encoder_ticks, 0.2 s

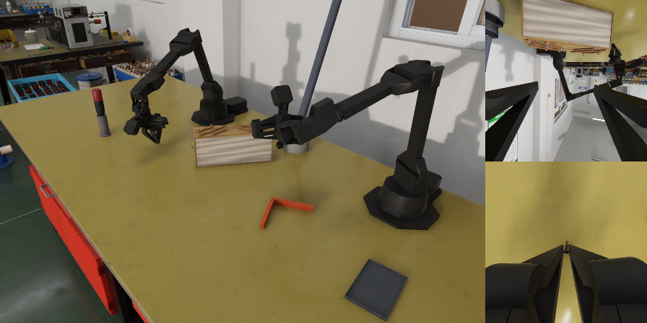R joints 17 24 92 5 76 -10, 443 -333 51, -21 2 -98, -42 90 11, 6. L joints 28 5 110 79 74 -113, 315 114 238, -29 -91 -28, 95 -31 2, 66. Camera 1002 781 664, -58 -64 -50, -74 67 1
2244,2316,3094,2104,2909,1936,6,2370,2104,3300,2949,2887,762,66

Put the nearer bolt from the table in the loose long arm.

2240,2301,3074,2169,2952,1815,0,2370,2104,3300,2949,2887,762,66
